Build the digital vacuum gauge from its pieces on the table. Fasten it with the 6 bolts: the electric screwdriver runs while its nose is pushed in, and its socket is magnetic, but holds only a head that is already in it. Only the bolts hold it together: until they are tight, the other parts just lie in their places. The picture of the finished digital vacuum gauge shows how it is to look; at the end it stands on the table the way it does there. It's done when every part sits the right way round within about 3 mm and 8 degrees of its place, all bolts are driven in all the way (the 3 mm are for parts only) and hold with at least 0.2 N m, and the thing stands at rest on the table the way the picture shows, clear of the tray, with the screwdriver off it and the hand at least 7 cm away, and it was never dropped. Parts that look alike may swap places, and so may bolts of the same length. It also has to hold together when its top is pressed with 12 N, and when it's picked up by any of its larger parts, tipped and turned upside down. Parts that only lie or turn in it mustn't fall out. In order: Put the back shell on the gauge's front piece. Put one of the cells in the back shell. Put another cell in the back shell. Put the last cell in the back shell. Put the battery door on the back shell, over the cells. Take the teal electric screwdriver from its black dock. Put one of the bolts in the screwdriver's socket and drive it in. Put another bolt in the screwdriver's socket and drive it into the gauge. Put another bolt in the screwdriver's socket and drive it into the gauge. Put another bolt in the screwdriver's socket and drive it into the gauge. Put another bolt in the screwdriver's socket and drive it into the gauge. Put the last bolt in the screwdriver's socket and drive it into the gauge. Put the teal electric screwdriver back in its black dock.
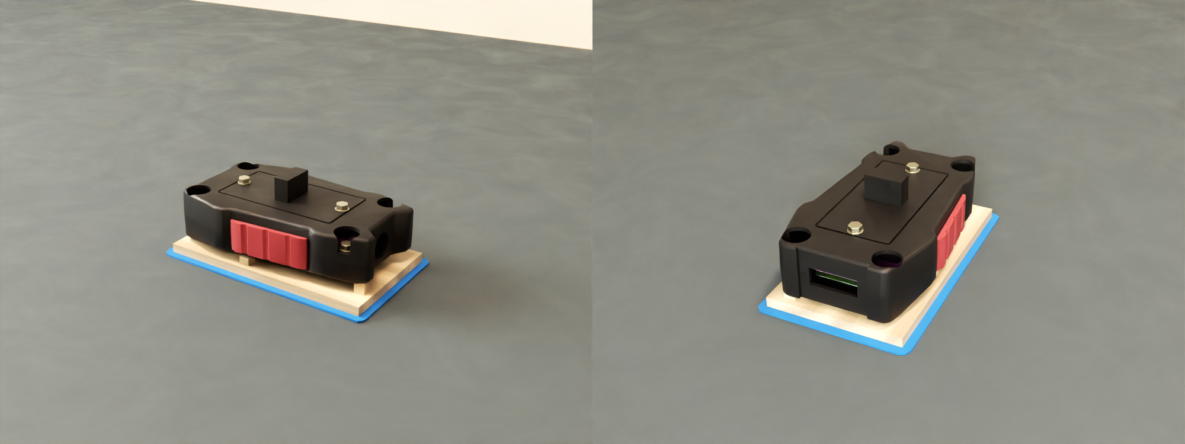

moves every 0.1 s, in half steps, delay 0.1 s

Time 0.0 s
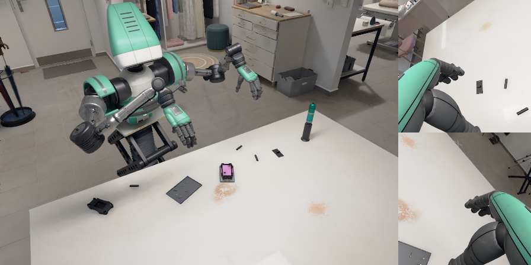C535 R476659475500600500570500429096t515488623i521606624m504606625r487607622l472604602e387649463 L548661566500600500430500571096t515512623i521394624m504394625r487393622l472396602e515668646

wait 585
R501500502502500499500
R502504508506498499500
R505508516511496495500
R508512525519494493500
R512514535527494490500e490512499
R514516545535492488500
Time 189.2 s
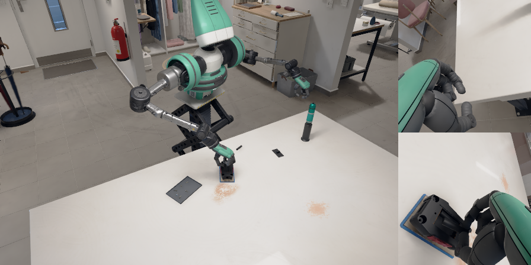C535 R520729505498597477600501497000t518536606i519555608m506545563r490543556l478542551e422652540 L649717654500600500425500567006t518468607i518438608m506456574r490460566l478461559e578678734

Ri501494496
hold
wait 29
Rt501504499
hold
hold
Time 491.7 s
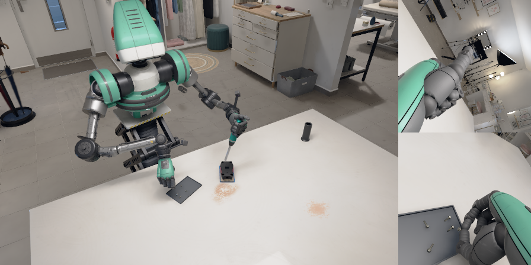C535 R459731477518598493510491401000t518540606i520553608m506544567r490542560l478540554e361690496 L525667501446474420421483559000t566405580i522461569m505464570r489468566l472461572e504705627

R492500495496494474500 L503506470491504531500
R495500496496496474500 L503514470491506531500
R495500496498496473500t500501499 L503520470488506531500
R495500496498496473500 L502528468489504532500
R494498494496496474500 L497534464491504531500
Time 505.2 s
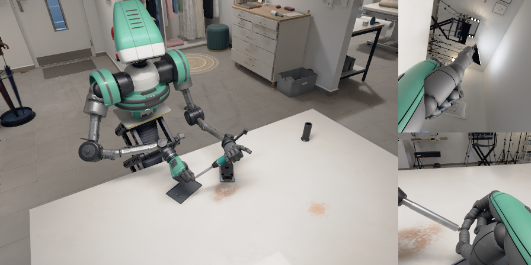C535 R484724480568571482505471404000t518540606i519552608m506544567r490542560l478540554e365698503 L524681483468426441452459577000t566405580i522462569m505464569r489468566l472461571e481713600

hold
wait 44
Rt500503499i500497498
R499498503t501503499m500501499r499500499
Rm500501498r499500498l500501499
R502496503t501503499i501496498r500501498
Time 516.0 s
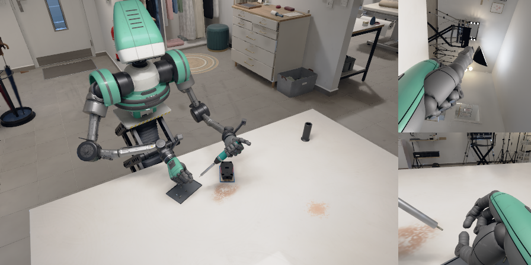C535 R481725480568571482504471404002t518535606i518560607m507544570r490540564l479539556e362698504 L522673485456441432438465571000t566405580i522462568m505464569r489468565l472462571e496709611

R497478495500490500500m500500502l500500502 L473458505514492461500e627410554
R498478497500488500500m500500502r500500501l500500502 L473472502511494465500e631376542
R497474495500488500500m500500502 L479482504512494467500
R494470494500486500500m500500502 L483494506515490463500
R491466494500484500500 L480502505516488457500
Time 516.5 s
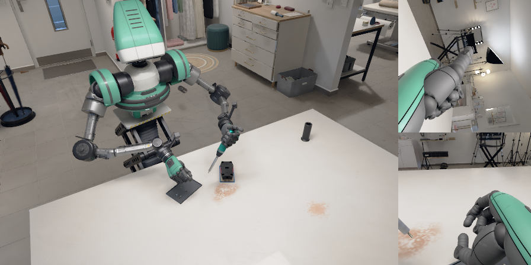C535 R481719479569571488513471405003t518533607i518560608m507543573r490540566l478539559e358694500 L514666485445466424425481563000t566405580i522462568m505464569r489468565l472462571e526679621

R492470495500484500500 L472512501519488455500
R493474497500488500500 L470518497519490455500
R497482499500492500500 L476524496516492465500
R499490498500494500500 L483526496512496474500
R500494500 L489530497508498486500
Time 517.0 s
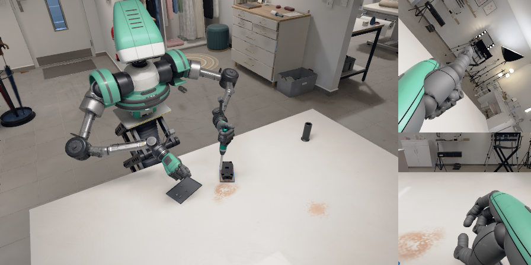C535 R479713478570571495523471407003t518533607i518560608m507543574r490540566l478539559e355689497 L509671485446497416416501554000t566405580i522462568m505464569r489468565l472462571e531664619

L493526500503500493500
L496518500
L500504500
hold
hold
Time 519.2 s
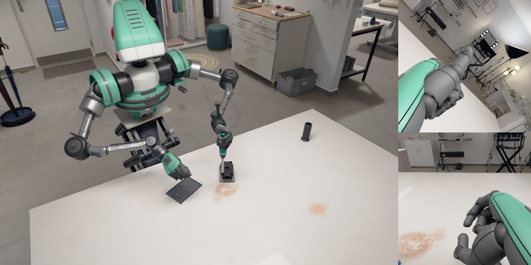C535 R479713478570571496524471407003t518533607i518560608m507543574r490540566l478539559e354689497 L507676485446501416416504554000t566405580i522462568m505464569r489468565l472462571e531666618

hold
hold
hold
hold
hold
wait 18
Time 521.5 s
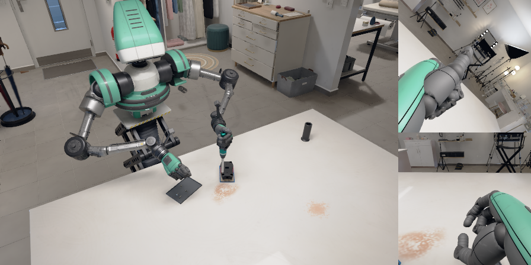C535 R479713478570571496524471407003t518533607i518560608m507543574r490540566l478539559e354689497 L507676485446501416416504554000t566405580i522462568m505464569r489468565l472462571e531666618

hold
hold
hold
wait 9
L501504502
L504508502
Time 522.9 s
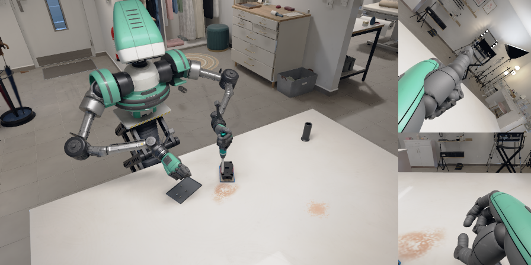C535 R479713478570571496524471407003t518533607i518560608m507543574r490540566l478539559e354689497 L507676485446501416416504554000t566405580i522462568m505464569r489468565l472462571e531666618

L504508502
L502508503e500498500
L499508503
L500506500
L498506501
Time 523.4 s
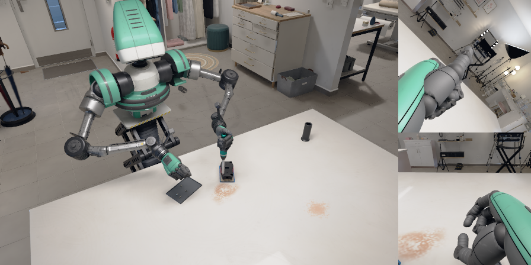C535 R479713478570571496524471407003t518533607i518560608m507543574r490540566l478539559e354689497 L508679485446500416416504554000t566405580i522462568m505464569r489468565l472462571e530667618

L498504501
hold
L500500500
hold
hold
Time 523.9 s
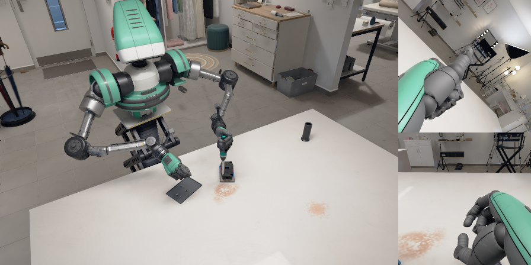C535 R479713478570571496524471407003t518533607i518560608m507543574r490540566l478539559e354689497 L508680485446501416416504554000t566405580i522462568m505464569r489468565l472462571e530668618

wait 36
L503500501
hold
L501498502
Ll500500498
L497500502
hold
L497498499
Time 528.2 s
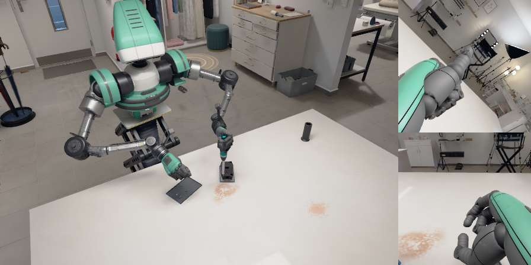C535 R479713478570571496524471407003t518533607i518560608m507543574r490540566l478539559e354689497 L508680485446501416416504554000t566405580i522462568m505464569r489468565l473462571e530668619

L499498498
L501500497
L502500499
L503498501
L500498504
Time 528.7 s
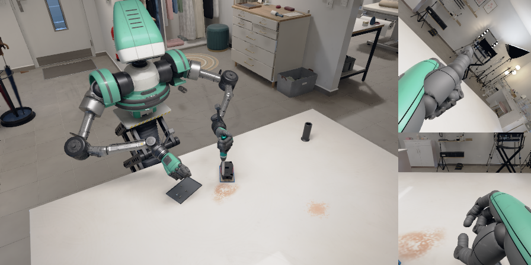C535 R479713478570571496524471407003t518533607i518560608m507543574r490540566l478539559e354689497 L508680485446501416416504554000t566405580i522462568m505464569r489468565l473462571e530668618

L499498506501500497500
L498498504
L497500499
hold
L501500497
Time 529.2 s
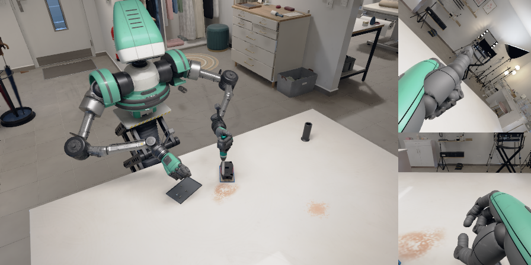C535 R479713478570571496524471407003t518533607i518560608m507543574r490540566l478539559e354689497 L508680485446501416416504554000t566405580i522462568m505464569r489468565l473462571e530668618

L501498497
L500498500
L499498503r499498495
hold
hold
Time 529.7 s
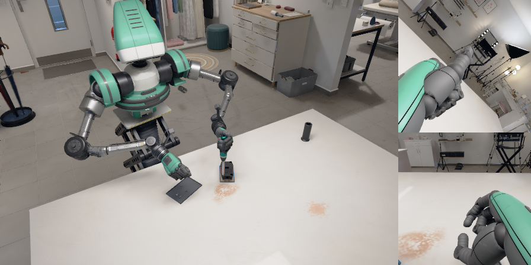C535 R479713478570571496524471407003t518533607i518560608m507543574r490540566l478539559e354689497 L508680485446501416416504554000t566405580i522462568m505464569r489469565l473462571e530668618

hold
hold
Le487540510
Re500496496
Lm500498495l500500498
hold
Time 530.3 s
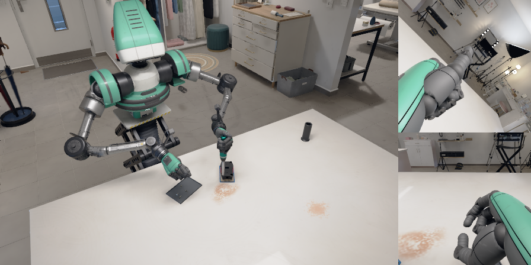C535 R480713478570571496524471407003t518533607i518560608m507543574r490540566l478539559e354688497 L508680485446501416416504554000t566405580i522462568m505464569r488469565l473462571e528674620

hold
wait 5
L501500502
L501506502
L501510502
L500510500
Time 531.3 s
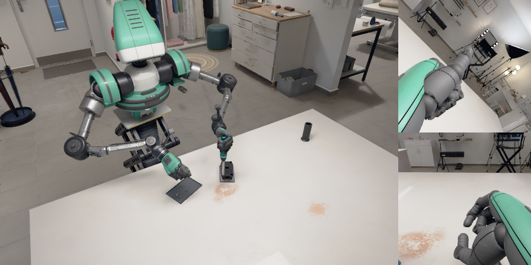C535 R479713478570571496524471407003t518533607i518560608m507543574r490540566l478539559e354688497 L508681485446501416416504554000t566405580i522462568m505464569r488469565l473462571e528675620

L500508500
L498510501
hold
L501508502
L501508502
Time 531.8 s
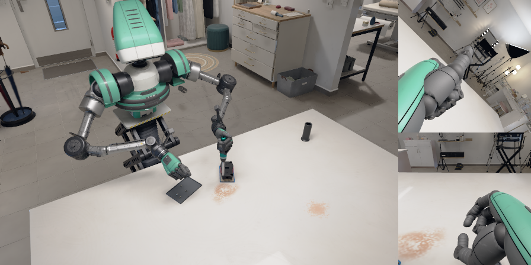C535 R479713478570571496524471407003t518533607i518560608m507543574r490540566l478539559e354688497 L508682485446501416416504554000t566405580i522462568m505464569r489469565l473462571e528675620

hold
L501508502
hold
L503510501
hold
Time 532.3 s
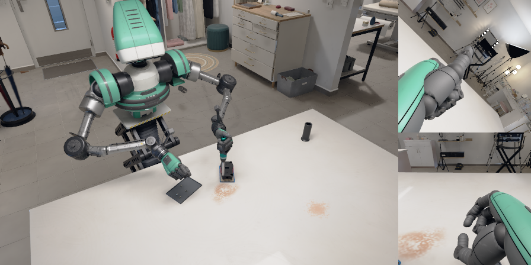C535 R479713478570571496524471407003t518533607i518560608m507543574r490540566l478539559e354688497 L508683485446501416416504554000t566405580i522462568m505464569r489469565l473462571e528675620

L500508500
hold
L501508502
hold
hold
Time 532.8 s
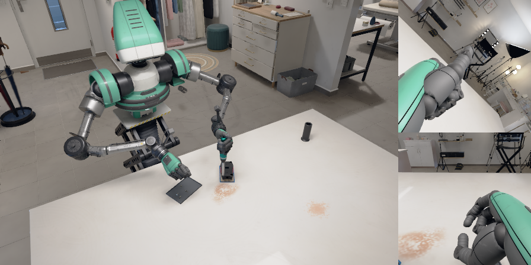C535 R479713478570571496524471407003t518533607i518560608m507543574r490540566l478539559e354688497 L508683485446502416416504554000t566405580i522462568m505464569r489469565l473462571e528675620

L501508502
hold
L500510500
hold
hold
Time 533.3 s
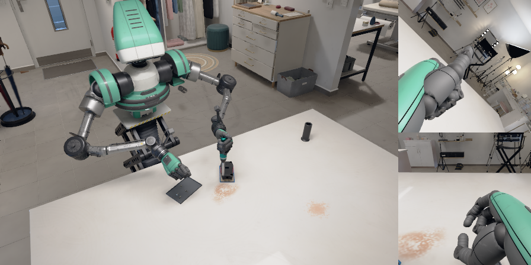C535 R479713478570571496524471407003t518533607i518560608m507543574r490540566l478539559e354688497 L508683485446501416416505554000t566405580i522462568m505464569r489469565l473462571e528675620

hold
hold
hold
hold
L501508502
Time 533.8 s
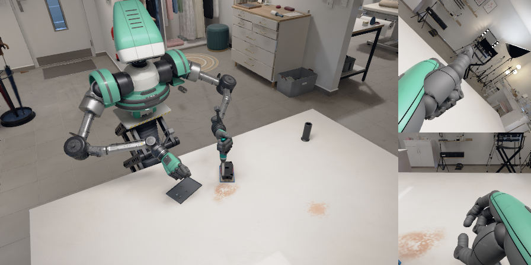C535 R479713478570571496524471407003t518533607i518560608m507543574r490540566l478539559e354688497 L508683485446502416416504554000t566405580i522462568m505464569r489469565l473462571e528675620

hold
hold
L503510501
hold
L501508502
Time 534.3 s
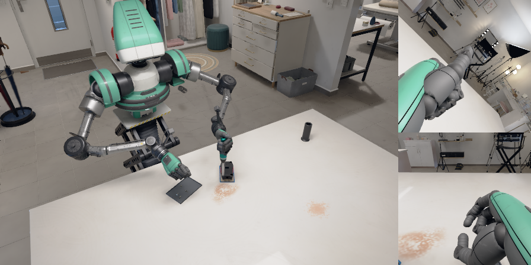C535 R479713478570571496524471407003t518533607i518560608m507543574r490540566l478539559e354688497 L508684485446502416416504554000t566405580i522462568m505464569r489469565l473462571e528675620

hold
hold
hold
L503510501
hold
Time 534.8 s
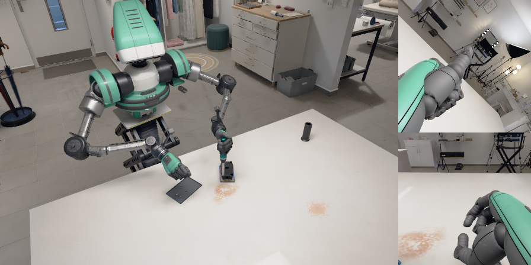C535 R479713478570571496524471407003t518533607i518560608m507543574r490540566l478539559e354688497 L508684485446502416416504554000t566405580i522462568m505464569r489469565l473462571e528675620

L500508500
hold
hold
L501508502
hold
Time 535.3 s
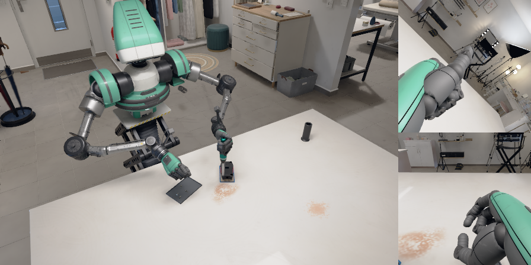C535 R479713478570571496524471407003t518533607i518560608m507543574r490540566l478539559e354688497 L508684485446502416416504554000t566405580i522462568m505464569r489469565l473462571e527676620

hold
L501508502r500499495
hold
hold
hold
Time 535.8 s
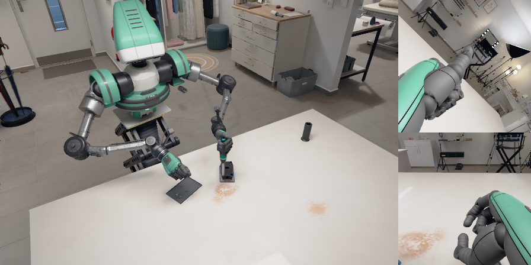C535 R479713478570571496524471407003t518533607i518560608m507543574r490540566l478539559e354688497 L508684485446502416416505554000t566406580i522462568m505464569r489469565l473462571e527676620

hold
hold
Le483536506
hold
L501510502
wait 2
